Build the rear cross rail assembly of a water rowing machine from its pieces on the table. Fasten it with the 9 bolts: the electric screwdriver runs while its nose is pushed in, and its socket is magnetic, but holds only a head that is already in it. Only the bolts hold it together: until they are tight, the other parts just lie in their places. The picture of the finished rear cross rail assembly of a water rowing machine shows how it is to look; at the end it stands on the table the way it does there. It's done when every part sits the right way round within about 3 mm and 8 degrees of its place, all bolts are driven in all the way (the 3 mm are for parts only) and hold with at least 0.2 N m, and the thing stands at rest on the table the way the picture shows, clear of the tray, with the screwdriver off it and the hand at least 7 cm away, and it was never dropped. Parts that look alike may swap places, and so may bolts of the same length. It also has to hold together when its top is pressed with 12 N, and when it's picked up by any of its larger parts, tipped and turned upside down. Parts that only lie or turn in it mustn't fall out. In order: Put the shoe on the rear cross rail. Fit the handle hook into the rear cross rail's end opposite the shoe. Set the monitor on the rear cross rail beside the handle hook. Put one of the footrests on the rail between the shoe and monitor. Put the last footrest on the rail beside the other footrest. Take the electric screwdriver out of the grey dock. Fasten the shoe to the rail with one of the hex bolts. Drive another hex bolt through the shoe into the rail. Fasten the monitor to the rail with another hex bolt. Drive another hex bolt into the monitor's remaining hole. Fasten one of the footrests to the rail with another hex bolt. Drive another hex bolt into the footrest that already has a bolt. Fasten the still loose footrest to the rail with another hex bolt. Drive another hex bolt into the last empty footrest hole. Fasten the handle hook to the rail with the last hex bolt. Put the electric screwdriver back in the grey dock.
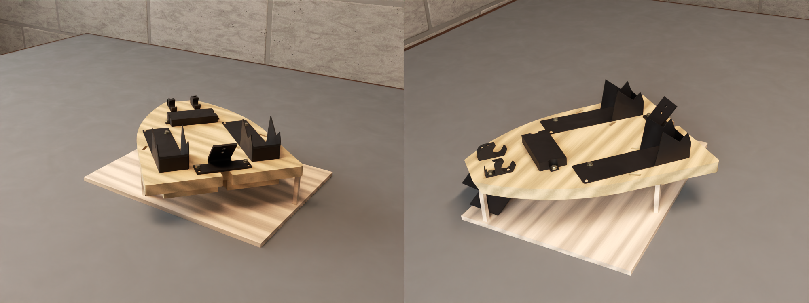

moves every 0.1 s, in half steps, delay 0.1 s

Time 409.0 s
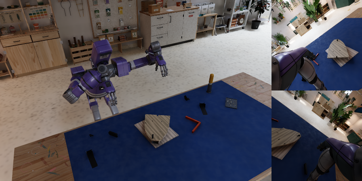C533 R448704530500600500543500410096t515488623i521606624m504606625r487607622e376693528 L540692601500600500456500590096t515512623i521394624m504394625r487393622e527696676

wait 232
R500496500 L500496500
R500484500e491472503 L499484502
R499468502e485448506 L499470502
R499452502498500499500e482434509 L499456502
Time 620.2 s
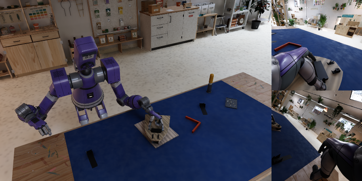C533 R358714453534591475574458448029t516516607i516577608m506543574r490540566e305733523 L525760508490577437401500515059t515504624i515402625m506456568r490458560e459753594

Lt500498500r500501504
Lr500501503
Lt500498500m500500501
Lr500501501
hold
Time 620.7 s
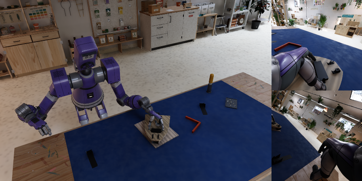C533 R358714453534591475574458448029t516516607i516577608m506543574r490540566e305733523 L525760508490577437401500515058t515503624i515403625m506456574r490460566e459753594

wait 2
L499496502
L501488504
L501476509
L502466513
L500462525t500502500i500498500
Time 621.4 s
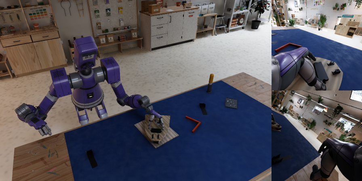C533 R358714453534591475574458448029t516516607i516577608m506543574r490540566e305733523 L525758509490577437401500515058t515503624i515403625m506456574r490460566e460753594

L499460542t500500501i501500500
L500458557t500503500i500498500
L499458561t500501500i500499500
L499464554t500502500i500497500
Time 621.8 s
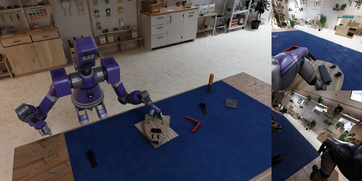C533 R358714453534591475574458448029t516516607i516577608m506543574r490540566e305733523 L525750517491577437401500515060t515505625i515402625m506456574r490460566e462751599

L500474540
L501486521
hold
L499500502
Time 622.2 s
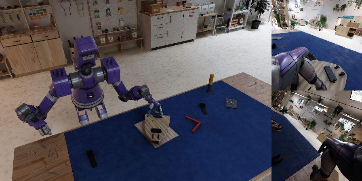C533 R358714453534591475574458448029t516516607i516577608m506543574r490540566e305733523 L525744525490577437401500515064t515507625i515399625m506456574r490460566e463750605

hold
hold
hold
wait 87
B500498500
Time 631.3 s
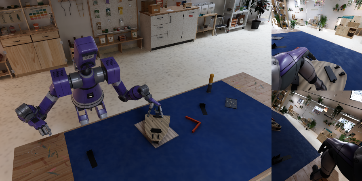C533 R358714453534591475574458448029t516516607i516577608m506543574r490540566e305733523 L525744526490577437401500515064t515507625i515399625m506456574r490460566e463750605

B500493500
B500488500
B500483500
B501479500
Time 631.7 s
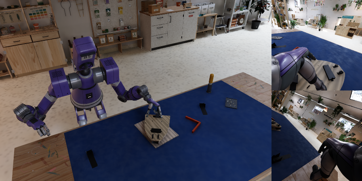C533 R355714452534591475574458448029t516516607i516577608m506543574r490540566e303733522 L522744524490577437401500515064t515507625i515399625m506456574r490460566e461750604

B501474500
B501471500
B501468500
L498498499 B501466500
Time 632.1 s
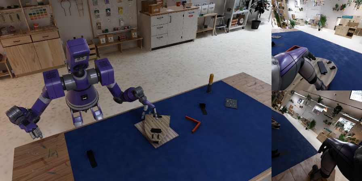C533 R345714446534591475574458448029t516516607i516577608m506543574r490540566e294733518 L512744519490577437401500515064t515507625i515399625m506456574r490460566e451750600

B501463500
B501462500
B501460500
B501461500
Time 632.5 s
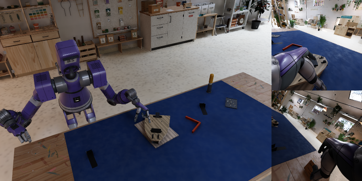C533 R331714439534591475574458448029t516516607i516577608m506543574r490540566e280733511 L499744512490577437401500515064t515507625i515399625m506456574r490460566e438750593

B501461499
B501463499
B501466500
B501467500
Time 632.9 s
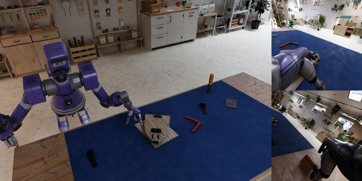C533 R317714432534591475574458448029t516516607i516577608m506543574r490540566e266733504 L484744505490577437401500515064t515507625i515399625m506456574r490460566e424750585

B500470500
B500474500
B501478500
B501482500
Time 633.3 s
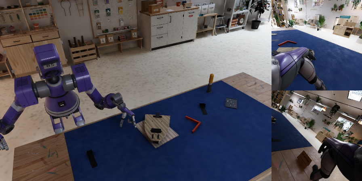C533 R306714427534591475574458448029t516516607i516577608m506543574r490540566e255733498 L474743500490577437401500515064t515507625i515399625m506456574r490460566e413750580

B500486500
B500492500
hold
hold
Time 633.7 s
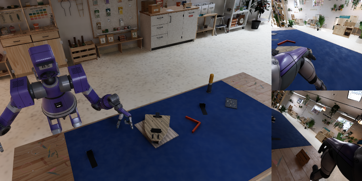C533 R301714425534591475574458448029t516516607i516577608m506543574r490540566e249733495 L469743497490577437401500515064t515507625i515399625m506456574r490460566e407750577

hold
hold
hold
hold
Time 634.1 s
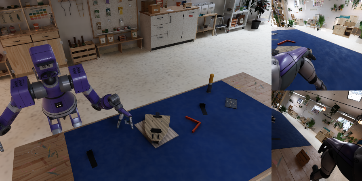C533 R302714425534591475574458448029t516516607i516577608m506543574r490540566e249733495 L470744497490577437401500515064t515507625i515399625m506456574r490460566e407750577

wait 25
Rt501498505i500504506m500500506
Rt502491513i502513515m499504523
Rt498481516i505523515m499526543
Rt499477511i507522509m500551544
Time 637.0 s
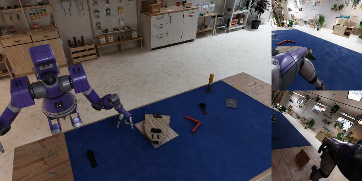C533 R302714425534591475574458448035t517513613i516583616m506543582r490540566e249733495 L470744497490577437401500515064t515507625i515399625m506456574r490460566e407750577

Rt498481503m501558526
Rt501491500i503504500m501533508
Rt499496500i501501500m501518500
Rt499498500
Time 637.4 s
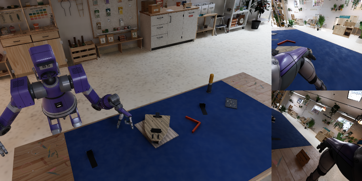C533 R302714425534591475574458448096t516490623i523605624m506600626r490540566e249733495 L470744497490577437401500515064t515507625i515399625m506456574r490460566e407750577

Rt499505501i501499500m500499499
R511494504499496502500t500513501i500493501m500490499 L498496499501506496500
R525486508501492503500t500515501i500488501m500489500 L498492499501512492500
R548474514500488506500t500512500i500486500m500488500 L496488501501524484500
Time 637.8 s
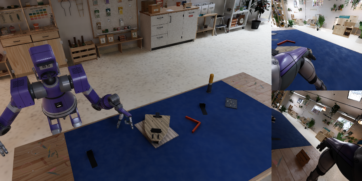C533 R303714425534591475575458449092t515494624i524603625m506601625r490540566e249733495 L469743497490578438401501517064t515507625i515399625m506456574r490460566e408749577

R567466520499482508500t500512500i500488500m500488500 L494486500501532477500
R585460524501478509500t500511500i500488500m500488500 L492480499502540473500
R594460527503474509500t500507500i500494500m500494500 L490476499504546470500
R600466529501472511500t500504500i500495500m500495500e495426414 L490474499504548468500
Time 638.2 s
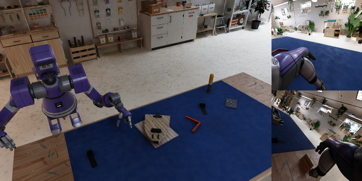C533 R315707429532593480583463458060t515510624i523586625m506585625r490540566e246725485 L468740497489580441408514537064t515507625i515399625m506456574r490460566e411746584

R602476529501470511500t500501500i500499500m500499500 L487474500502548469500
R602488529501470511500t500508499i500496500m500496499r500500499e527440416 L487474500502548469500
R603498532501470511500t500499500i500499500m500499500r500500501 L487470500502548469500
R605510534501472511500e585498421 L485468499502546469500
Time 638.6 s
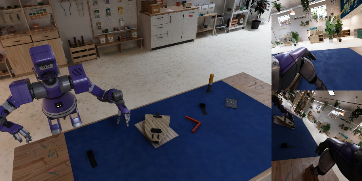C533 R336703436526596487593471476051t515515624i523581625m506581625r490540566e247710467 L465735497489584448432532566064t515507625i515399625m506456574r490460566e418739593

R605520534501472511500r500500501 L484466499504548470500
R603532534501472509500t500497500i500501500m500501500 L482460498504548468500
R598540530501472509500t500498500i500501500m500502500 L479454499502548467500
R594548529501472509500i500501500 L477448501502546469500e542470493
